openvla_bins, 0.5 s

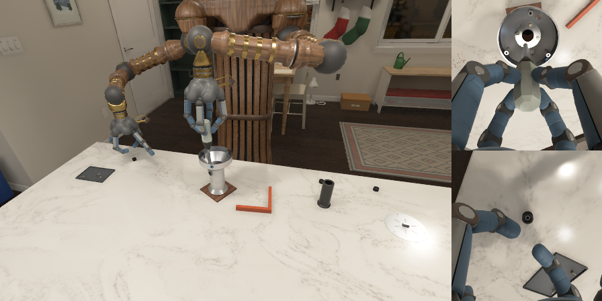R -475 -5 1200, 5 85 53, -48 48 -73, 30, tips 0 -25 163, 146 0 157, 0 25 163, -146 0 157. L -69 -78 843, 2 87 49, 98 8 -17, 27, tips 0 22 177, 22 -1 176, -1 -24 177, -24 1 177. Base. Camera 1434, -5 -85 -53

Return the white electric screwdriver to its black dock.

128 128 128 128 128 128 39 128 128 128 128 128 128 128 128 128 128 128 128 128 128 128 128 128 128 15 128 128 128 128 127 128 128 128 128 128 128 128 128 128 128
